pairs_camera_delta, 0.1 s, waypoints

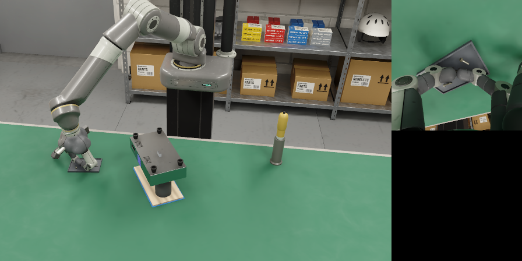R -419 128 1611, 3 72 70, -82 -39 43, 0, tips 0 -13 158, 30 118 163, 0 10 160, -30 121 160. Base. Camera 1031, 3 -83 -56

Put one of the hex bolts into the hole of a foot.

position x=+0 y=+0 z=+0 rotation rx=+0.0 ry=+0.4 rz=+0.3 thumb thumb_x=+0 thumb_y=+1 thumb_z=-1 index index_x=+0 index_y=+3 index_z=-3 middle middle_x=+0 middle_y=-1 middle_z=-1 ring ring_x=+0 ring_y=-1 ring_z=+1 | base forward=+0 left=+0 turn_left=+0.0
